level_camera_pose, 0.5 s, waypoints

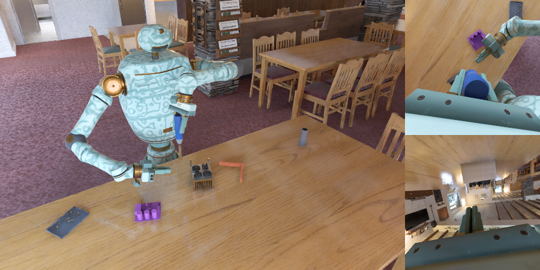R -173 792 1001, 94 21 28, -29 6 95, 3. L -113 589 1023, -22 94 -26, -77 0 64, 32. Base. Camera 930, -1 52 85, 100 2 0
R457698500594521528471506595003 L472647506478594474423500564032 B500500500

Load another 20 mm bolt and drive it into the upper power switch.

R470696506596512526474501597000 L472647506478594474423499564000
